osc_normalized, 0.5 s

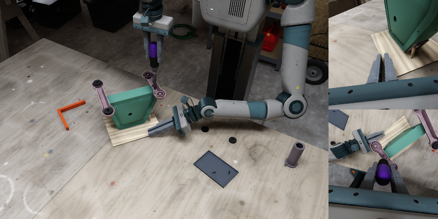R 498 -116 338, -4 -1 -100, 16 -99 1, 33. L 583 -81 22, 56 -69 -46, -78 -63 0, 8. Base. Camera 1266 411 976, -61 -38 -70, -54 84 0

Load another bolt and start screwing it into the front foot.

[-0.005, -0.011, 0.005, 0.016, -0.010, -0.001, 0.64, 0.000, 0.000, 0.000, 0.000, 0.000, 0.000, 0.86, 0.000, 0.000, 0.000]
